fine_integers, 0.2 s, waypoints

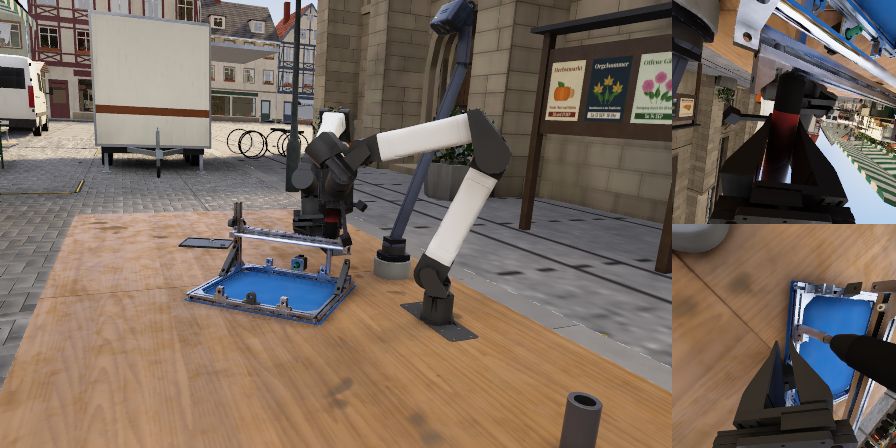R 172 -26 67, 10 46 -88, 37 81 46, 13. L 191 18 173, -24 -87 -44, 96 -28 2, 31. Camera 655 1112 408, -39 -90 -21, -92 39 5
17178,-2552,6736,6094,29835,7522,1342,19101,1779,17285,17889,13198,-10961,3097

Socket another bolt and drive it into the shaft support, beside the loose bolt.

17216,-2610,6679,6120,29847,7488,1346,19101,1779,16885,17823,13226,-10958,2114
